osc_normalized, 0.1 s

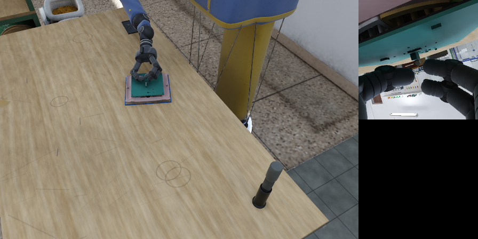R 544 115 828, 42 83 -36, -77 54 35, 9, tips 0 -16 159, 15 15 160, -15 15 160. Base. Camera 895 1080 1696, -32 -58 -75, -88 48 1

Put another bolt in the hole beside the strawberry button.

[0.009, 0.015, -0.012, 0.000, 0.000, 0.000, 0.88, 0.000, 0.000, 0.000, 0.000, 0.000, 0.000, 0.000, 0.000, 0.000, 0.000, 0.000, 0.000]
